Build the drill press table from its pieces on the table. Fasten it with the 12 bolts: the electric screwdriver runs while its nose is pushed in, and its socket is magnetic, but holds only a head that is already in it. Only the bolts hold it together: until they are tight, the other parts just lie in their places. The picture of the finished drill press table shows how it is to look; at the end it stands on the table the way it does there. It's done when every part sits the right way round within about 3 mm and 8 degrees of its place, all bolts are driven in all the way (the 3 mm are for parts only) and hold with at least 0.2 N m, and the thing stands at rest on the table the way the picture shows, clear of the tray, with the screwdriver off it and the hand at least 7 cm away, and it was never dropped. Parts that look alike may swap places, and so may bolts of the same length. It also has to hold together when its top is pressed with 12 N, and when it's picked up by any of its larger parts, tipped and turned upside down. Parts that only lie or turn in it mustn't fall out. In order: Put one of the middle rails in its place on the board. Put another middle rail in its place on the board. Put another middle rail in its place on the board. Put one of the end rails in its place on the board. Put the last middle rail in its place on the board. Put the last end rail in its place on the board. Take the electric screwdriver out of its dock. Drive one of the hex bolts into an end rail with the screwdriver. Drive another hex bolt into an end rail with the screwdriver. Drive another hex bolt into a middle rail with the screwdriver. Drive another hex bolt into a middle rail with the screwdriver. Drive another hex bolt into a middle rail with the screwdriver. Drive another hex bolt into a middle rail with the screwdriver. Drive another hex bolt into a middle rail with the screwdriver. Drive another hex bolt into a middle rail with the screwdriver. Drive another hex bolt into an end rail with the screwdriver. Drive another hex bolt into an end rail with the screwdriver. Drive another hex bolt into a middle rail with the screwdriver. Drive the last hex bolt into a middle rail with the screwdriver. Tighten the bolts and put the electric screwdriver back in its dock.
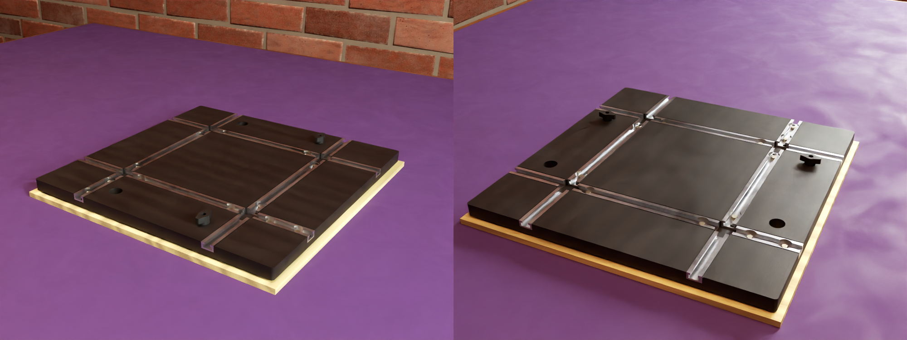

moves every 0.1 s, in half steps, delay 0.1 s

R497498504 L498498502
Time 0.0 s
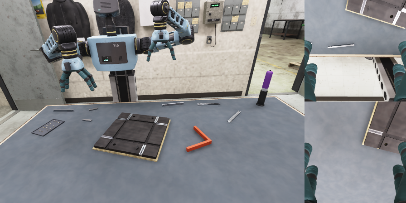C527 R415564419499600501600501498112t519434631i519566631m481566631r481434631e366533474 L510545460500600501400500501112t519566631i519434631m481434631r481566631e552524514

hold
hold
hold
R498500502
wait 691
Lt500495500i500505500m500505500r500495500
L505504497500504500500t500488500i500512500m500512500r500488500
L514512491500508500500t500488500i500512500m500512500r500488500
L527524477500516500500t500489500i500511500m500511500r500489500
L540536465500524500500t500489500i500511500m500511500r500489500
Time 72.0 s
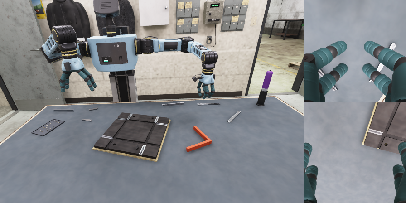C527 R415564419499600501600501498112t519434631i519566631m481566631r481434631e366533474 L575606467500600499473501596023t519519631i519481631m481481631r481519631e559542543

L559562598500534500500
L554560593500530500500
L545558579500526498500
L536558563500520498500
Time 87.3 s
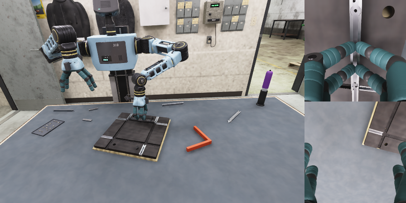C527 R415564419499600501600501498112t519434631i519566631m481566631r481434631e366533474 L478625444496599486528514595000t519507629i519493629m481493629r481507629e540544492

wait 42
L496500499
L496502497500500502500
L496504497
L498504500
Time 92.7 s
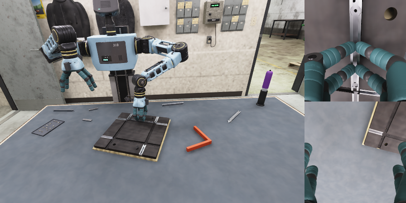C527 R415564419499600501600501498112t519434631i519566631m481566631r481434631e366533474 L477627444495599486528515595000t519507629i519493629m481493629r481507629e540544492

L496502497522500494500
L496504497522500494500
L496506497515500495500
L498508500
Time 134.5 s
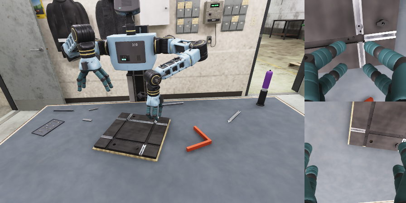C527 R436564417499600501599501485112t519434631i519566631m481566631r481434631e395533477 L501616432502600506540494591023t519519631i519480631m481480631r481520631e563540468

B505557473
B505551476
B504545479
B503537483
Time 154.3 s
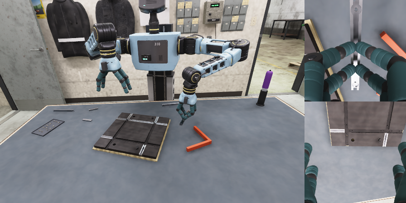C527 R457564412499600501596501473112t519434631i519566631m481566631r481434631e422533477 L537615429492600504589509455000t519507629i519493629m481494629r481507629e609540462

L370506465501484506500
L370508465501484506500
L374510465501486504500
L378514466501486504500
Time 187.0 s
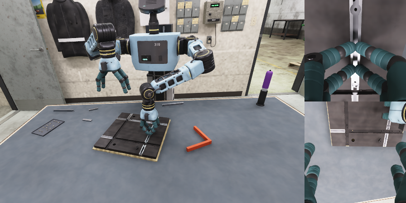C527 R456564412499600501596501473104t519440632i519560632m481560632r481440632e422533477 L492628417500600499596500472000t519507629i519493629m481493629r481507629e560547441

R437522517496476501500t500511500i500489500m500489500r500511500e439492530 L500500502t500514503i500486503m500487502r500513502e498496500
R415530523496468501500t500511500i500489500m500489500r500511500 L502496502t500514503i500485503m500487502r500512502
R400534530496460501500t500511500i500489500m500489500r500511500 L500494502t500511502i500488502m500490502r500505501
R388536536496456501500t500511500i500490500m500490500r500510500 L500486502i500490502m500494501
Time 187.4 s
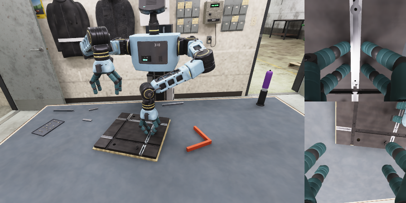C527 R447567414499600499599501485076t519455631i519547632m481547632r481453632e413533481 L492627417500600499596500472017t519517630i519484630m481483630r481518631e560546441

R384536539495454503500t500511500i500489500m500489500r500511500 L499476504t500504501i500493501m500499500
R383538543495454503500t500512500i500489500m500489500r500511500 L505464505t500497499i500504499m500505499r500496499
R384540545495454503500t500512499i500489499m500489499r500511499 L511460506t500489497i500515496m500513496r500488496
R385542550495456505500t500512499i500488499m500488499r500512499 L523460507t500484495i500523492m500520492r500481492
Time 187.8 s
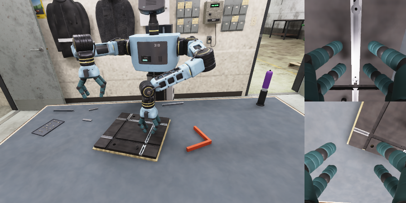C527 R428573420499600495599502511050t519468632i519535632m481535632r481465632e398537492 L492624417500600498596500472032t519524632i519476631m481479631r481519631e561545441

R387542552495456505500t500506500i500488500m500488500r500512500 L536464512t500486495i500521492m500519492r500482492
R390542555495456505500t500504500i500495500m500495500r500505500 L552466515t500505502i500493503m500491503r500510503
R394544557495456505500i500495500m500495500r500505500 L565468520
R399544563495456505500t500503499i500496499m500496499r500504499 L575470524502500500500i500486505
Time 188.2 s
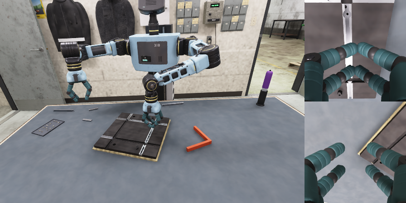C527 R409581428498600491593505536027t519479631i519522631m481522631r481478631e387541505 L497618419500600498596500472000t519511628i519495626m481493627r481507627e567541441

R400544567494458507500t500507498i500489497m500489497r500511497 L583470525e578478518
R403544572494458507500t500511496i500484494m500484494r500516494e469508591 L586472526
R405542574494458507500t500498501i500501501m500501501r500499501 L589472525
R408544577494458507500 L588476527
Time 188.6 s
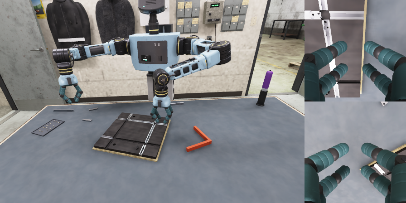C527 R392588439498599487581509558011t519486629i519513629m481513629r481487629e380543521 L510613422499600498596500472022t519519631i519481631m481481631r481519631e581538444

R410544579496460507500 L588476527
R411548582496460507500 L588476529e575488542
R413550584496462509500e496492585 L586476528502500498500
R416550587494462509500 L584478528e569492551
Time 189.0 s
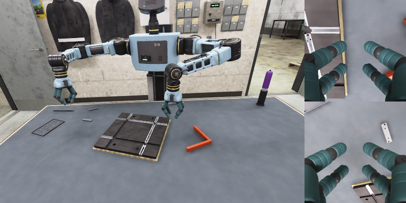C527 R376596452498599484565513575021t519481631i519518631m481518631r481482631e377543537 L524609427499600498596501472022t519519631i519481631m481481631r481519631e595536451

R420550589494462509500r500499500 L582482527
R421546594496462509500 L582480527
R422546598496464509500 L584480528
R424544599496464509500 L586482526
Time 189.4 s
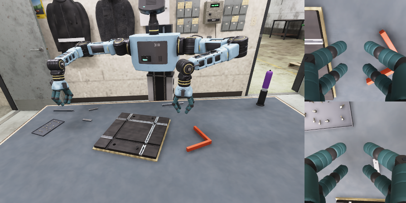C527 R362605466497598480546519587022t519481631i519519631m481519631r481481631e378541551 L537605431499600499596501472022t519519631i519481631m481481631r481519631e607536460

R425544597496464509500 L585486524
R428546591496466509500 L577488522
R433548586496468507500 L565490520
R442550572496472507500 L552492515
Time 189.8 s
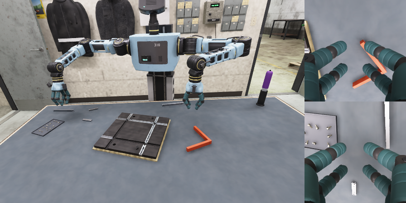C527 R349613482497597477526523594022t519480631i519519631m481519631r481480631e380538561 L551603435499600499596501472022t519519631i519481631m481481631r481519631e617538472

R455550558497478505500 L536494512
R469548541499486506500 L523496507
R482542527499492504500
R493532515
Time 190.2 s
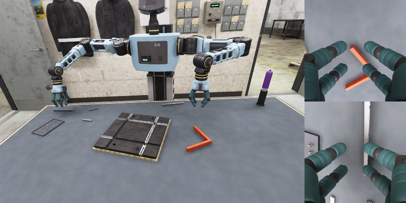C527 R341621492497597475512525596022t519480631i519519631m481519631r481480631e381537563 L558601437499600499596501472022t519519631i519481631m481481631r481519631e621539479

R498522508
R501514504
hold
hold
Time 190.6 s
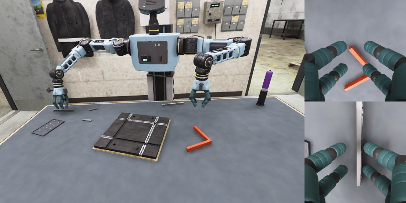C527 R340626494497597475510525596022t519480631i519519631m481519631r481480631e381538562 L558601437500600499596500472022t519519631i519481631m481481631r481519631e622539479

hold
hold
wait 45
R500500500508500500500
R500504498521500498500
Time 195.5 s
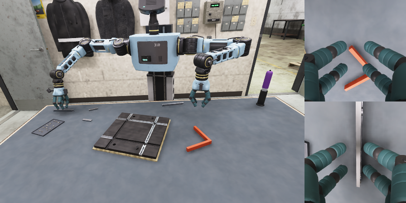C527 R340627494497597475510525596022t519480631i519519631m481519631r481480631e380538562 L558601437500600499596500472022t519519631i519481631m481481631r481519631e621539479

R500510498533500497500
R500518498540498496500
R500518498533500497500
R500516498521500498500
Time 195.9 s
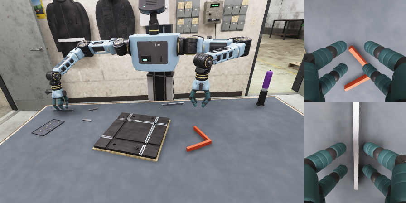C527 R340629494499600493510507599022t519480631i519519631m481519631r481480631e379541556 L558601437500600499596500472022t519519631i519481631m481481631r481519631e621539479

R501510496 L502500502
R499506494
R500502490
R501500488
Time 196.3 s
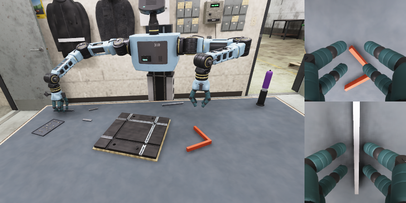C527 R339630493500600499510501599022t519480631i519519631m481519631r481480631e378544551 L558601437500600499596500472022t519519631i519481631m481481631r481519631e622539479

R501498488
R499498487
R500496490
R499494494
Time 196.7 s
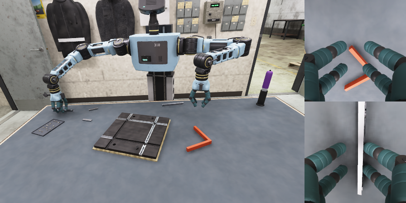C527 R339631491500600499510501599022t519480631i519519631m481519631r481480631e378545549 L558602437500600499596500472022t519519631i519481631m481481631r481519631e621539479

R500494502
R501494506
R502496509
hold
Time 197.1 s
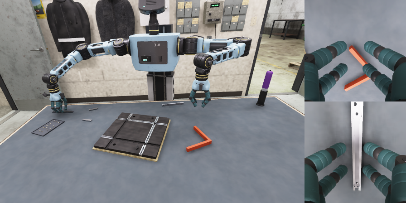C527 R339630491500600499510501599022t519480631i519519631m481519631r481480631e378545549 L558602437500600499596500472022t519519631i519481631m481481631r481519631e621539479

hold
hold
R502498500
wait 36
R502500502
R504502503
R504506501
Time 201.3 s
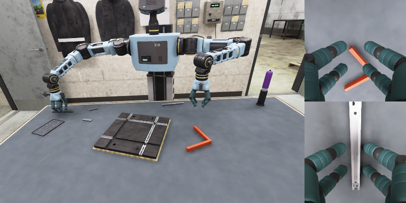C527 R339630491500600499510501599022t519480631i519519631m481519631r481480631e378545549 L558602437500600499596500472022t519519631i519481631m481481631r481519631e621539479

R504508501
R502508500
R500508502
R500508502
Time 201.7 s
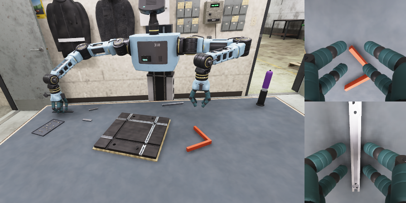C527 R339631491500600499510501599022t519480631i519519631m481519631r481480631e378545549 L558602437500600499596500472022t519519631i519481631m481481631r481519631e621539479

R502508502
R504508503
R502498502i500501500
Rm500501500
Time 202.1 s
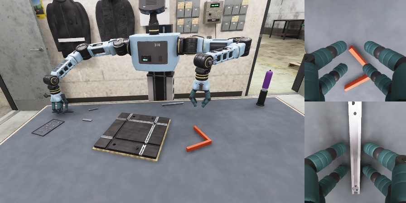C527 R339632491499600499510501599022t519480631i519519631m481519631r481480631e378546549 L558602437500600499596500472022t519519631i519481631m481481631r481519631e621539479

hold
hold
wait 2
R502498500t500505500i500495500m500495500r500505500
hold
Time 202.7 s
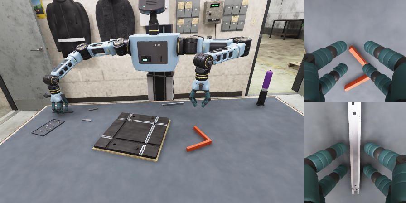C527 R339632491500600499510501599023t519480631i519520631m481520631r481480631e378546549 L558602437500600499596500472022t519519631i519481631m481481631r481519631e621539479

Rt500505500i500495500m500495500r500505500
Rt500504499i500494498m500494498r500506498
R502498502t500507497i500489496m500488496r500512496
Rt500512495i500482492m500482492r500518492
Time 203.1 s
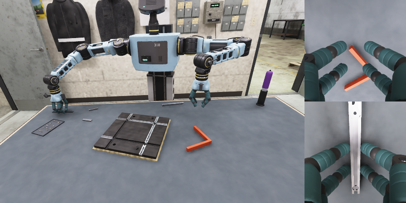C527 R339632491500600499510501599012t519486631i519514631m481514631r481486631e378546549 L558602437500600499596500472022t519519631i519481631m481481631r481519631e621539479

Rt500510496i500485494m500485494r500515494
Rt500504499i500494498m500494498r500506498
Ri500494498m500494498r500507498
Rt500503499i500493497m500493497r500508497
Rt500504498i500492496m500491496r500509496
Rt500505498i500490495m500490495r500511495
Rt500506497m500489494r500512494
Rt500507497i500488494m500488493r500513493
Ri500487493m500486493r500514493
Rt500508496i500486493m500485492r500515492
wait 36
R502500502
R502496500
R502488500
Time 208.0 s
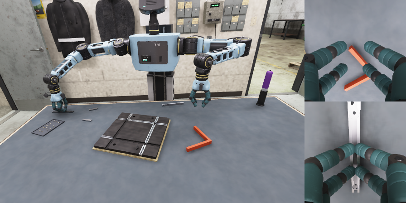C527 R339631491500600499510501599000t519493628i519506628m481507628r481493629e378545549 L558602437500600499596500472022t519519631i519481631m481481631r481519631e621539479

R502476500
R509464498500498502500
R520458492502494502500
R536454483502488502500
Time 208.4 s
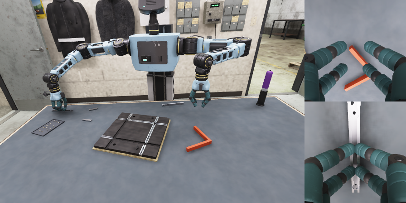C527 R340629491499600499510501599000t519493628i519506628m481507629r481493629e378544550 L558601437500600499596500472022t519519631i519481631m481481631r481519631e621539479

R557458471502480500500
R576462461502474502500
R596468451502468502500
R610474445502464502500
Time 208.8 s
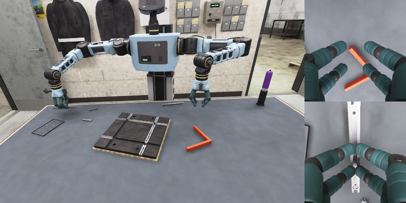C527 R347622487498600500500500600000t519493628i519506628m481507629r481493629e378543552 L558601437500600499596500472022t519519631i519481631m481481631r481519631e621539479

R614478442502460502500
R616480443502460502500
R617484441502460502500
R617486441502460502500
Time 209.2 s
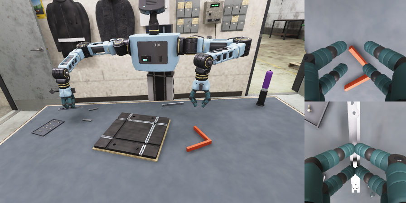C527 R365618477496600500479499598000t519493628i519506628m481507628r481493629e378544549 L558602437500600499596500472022t519519631i519481631m481481631r481519631e621539479

R615488438504460501500
R613490438504460501500
R613492438504460501500e507524420
R615494438504460503500
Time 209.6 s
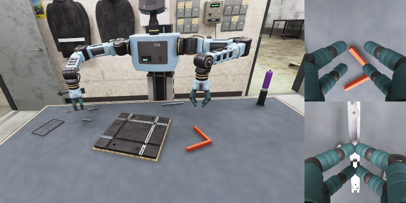C527 R384616467494600501457497590000t519493628i519506628m481507628r481493629e378548540 L558602437500600499596500472022t519519631i519481631m481481631r481519631e621539479

R617494437504460503500
R617496437504460503500
R617498437504460503500
R615498438504460503500
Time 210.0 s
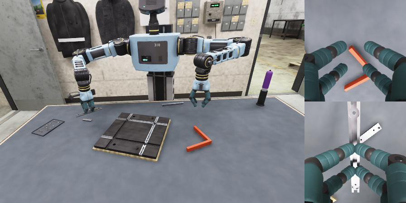C527 R403615456492600502438494578000t519493628i519506628m481506628r481493629e380552525 L558602437500600499596500472022t519519631i519481631m481481631r481519631e621539479

R615500440504460501500
R614504442504460501500
R614508442504460501500
R614510442504460503500
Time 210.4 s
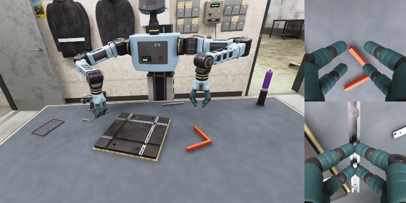C527 R422615445491600503421491561000t519493628i519506628m481506628r481493629e388556508 L559602437500600499596500472022t519519631i519481631m481481631r481519631e622539479

R614512442504462503500
R608514445502464500500
R591520454502468500500
R571526464502474500500
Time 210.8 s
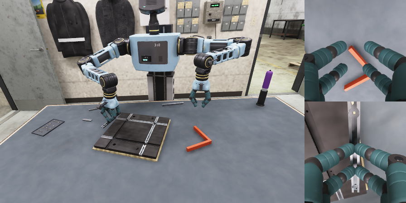C527 R440617435488599504410488542000t519493628i519506628m481506628r481493629e401558493 L559602437500600499596500472022t519519631i519481631m481481631r481519631e622539479

R550530478500482500500
R532530486500490500500
R516526493498494500500
R505518497
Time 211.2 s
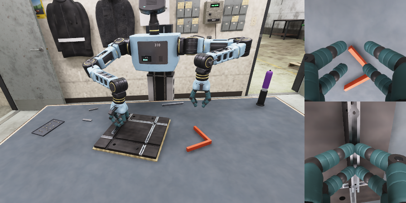C527 R450622430487599504406487530000t519493628i519506628m481506628r481493629e410560486 L559602437499600499596500472022t519519631i519481631m481481631r481519631e622539480

hold
R498504502
hold
hold
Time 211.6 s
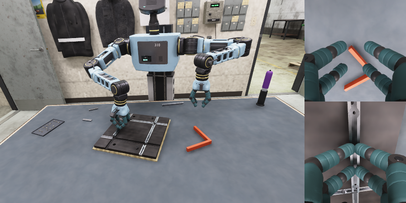C527 R451624429487599503405487529000t519493628i519506628m481506628r481493629e411561486 L559602437499600499596500472022t519519631i519481631m481481631r481519631e622539480

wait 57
R499500504
R497500505
R497502505
R497504505
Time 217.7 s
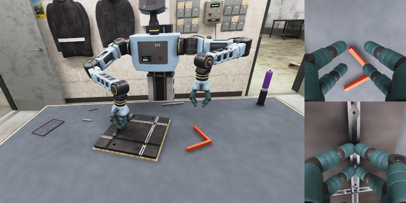C527 R451625429487599503405487529000t519493628i519506628m481506628r481493629e411561486 L559602437499600499596500472022t519519631i519481631m481481631r481519631e622539480

R497506504
R497506504
R500504502
hold
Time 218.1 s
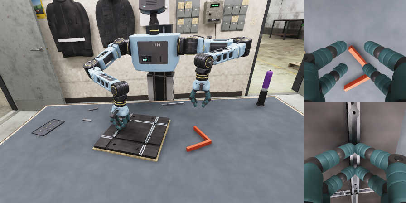C527 R451626430487599503405487529000t519493628i519506628m481506628r481493629e411562486 L559602437499600499596500472022t519519631i519481631m481481631r481519631e622539480

R502502500
hold
R500502502499500494500
R497502504497500487500i500486492
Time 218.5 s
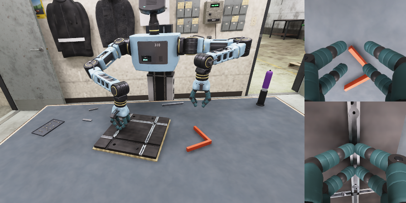C527 R451626430488599503405487529000t519493628i519506628m481506628r481493629e411562486 L559602437499600499596500472022t519519631i519481631m481481631r481519631e622539480

R495502503494500480500
R493502503492500478500
R495502503493500482500
R495504503496500489500
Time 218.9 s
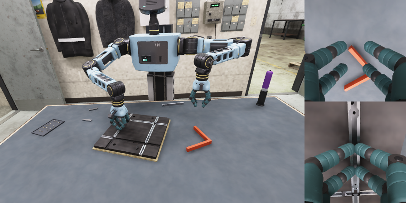C527 R451627430498600500404498529000t519493628i519506628m481506628r481493629e408563489 L559602437499600500596500472022t519519631i519481631m481481631r481519631e622539480

R497504504
R498504502
hold
hold
hold
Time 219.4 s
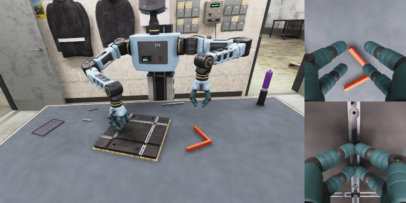C527 R451627430501600499404501529000t519493628i519506628m481506628r481493629e406563490 L559602437499600499596500472022t519519631i519481631m481481631r481519631e622539480

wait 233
R499502504
hold
hold
hold
hold
hold
hold
hold
hold
hold
hold
hold
Le498508498
Re500496498
Le498514498
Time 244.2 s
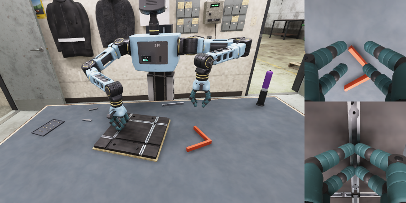C527 R451627430501600499404501529000t519493628i519506628m481506628r481493629e406564490 L559602437499600499596500472022t519519631i519481631m481481631r481519631e622540480

Re502494498
Le498520500
Re504496499
Le498526500
